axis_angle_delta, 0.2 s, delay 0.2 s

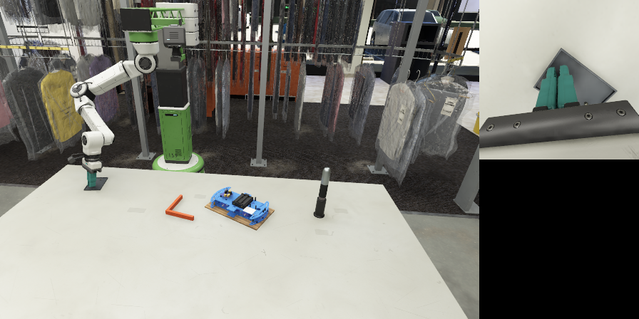R 744 -190 26, 18 -13 -98, -58 -81 0, 6. Base. Camera 1905 609 810, -88 -6 -46, -8 100 2

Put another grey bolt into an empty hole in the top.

position: 1.0 3.2 2.5; rotation: 0.27 -0.02 -0.96 13.6; gripper: 0.0
